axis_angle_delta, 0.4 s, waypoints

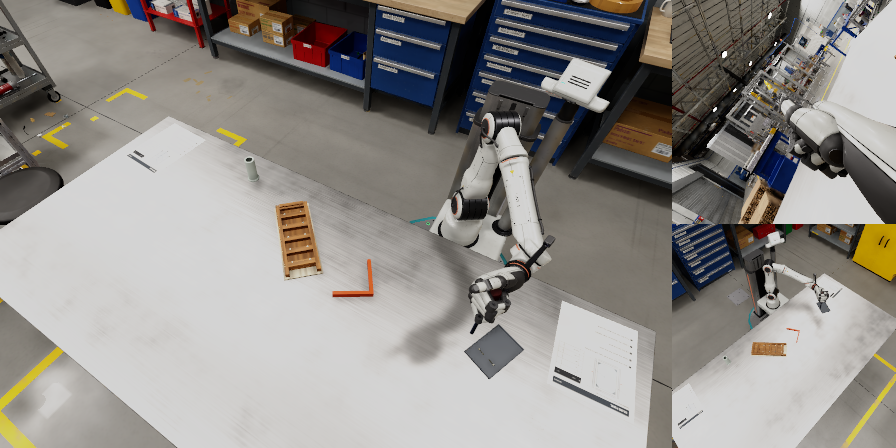R 664 199 1042, 90 42 10, 41 -91 4, 0, tips 80 141 111, 31 54 85, 7 51 76, -17 53 67, -40 54 86. Base. Camera 1151 50 1847, -54 -32 -78, -51 86 0

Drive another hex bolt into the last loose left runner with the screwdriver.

position: 0.5 5.3 -2.6; rotation: -0.42 0.20 0.88 4.8; thumb: 0.0 0.0 0.0; index: 0.0 0.3 -0.2; middle: 0.0 0.4 0.3; ring: 0.0 0.0 -0.1; little: 0.0 0.1 -0.2
base: 0.0 0.1 0.0
